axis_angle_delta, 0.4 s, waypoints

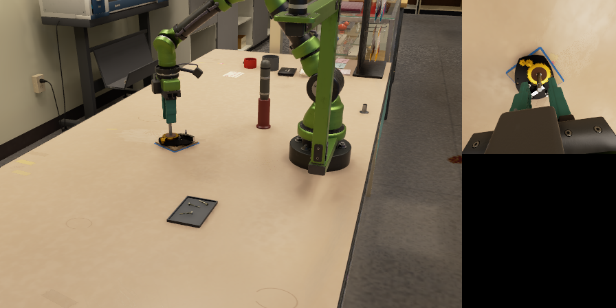R 445 38 84, 1 0 -100, 65 -76 1, 30. Camera -180 1260 576, 30 -86 -41, -94 -33 0

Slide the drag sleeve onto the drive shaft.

position: 0.0 0.0 1.7; rotation: -0.15 0.99 -0.06 0.1
